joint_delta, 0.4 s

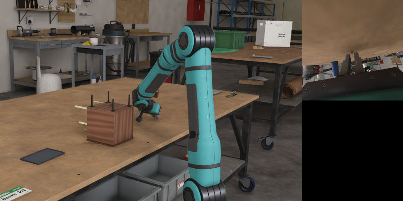R joints 30 6 123 -78 44 114, 565 -462 21, 7 -81 -58, 100 8 1, 12. Base. Camera -501 1337 555, 51 -83 -21, -85 -53 3

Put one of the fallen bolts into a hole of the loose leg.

R501502502496498506500 B500500500
